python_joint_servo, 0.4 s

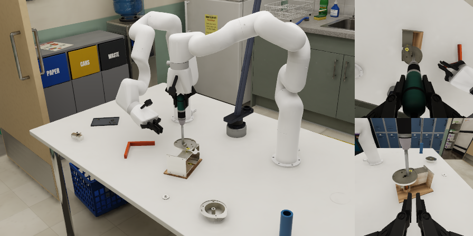R joints -13 8 10 146 79 75 -153, 404 -130 137, 0 95 -30, 100 0 0, 8. L joints 45 -5 0 111 0 74 71, 381 11 300, 0 0 -100, 44 -90 0, 33. Camera 1446 1161 953, -61 -67 -42, -73 69 -5
right.servo_j([-0.220, 0.142, 0.173, 2.554, 1.381, 1.302, -2.679])
right.gripper.move(0.008)
left.servo_j([0.784, -0.093, -0.002, 1.937, 0.000, 1.294, 1.243])
left.gripper.move(0.033)

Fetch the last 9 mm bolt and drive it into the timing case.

right.gripper.move(0.009)
left.servo_j([0.784, -0.093, -0.001, 1.960, 0.001, 1.271, 1.244])
left.gripper.move(0.000)
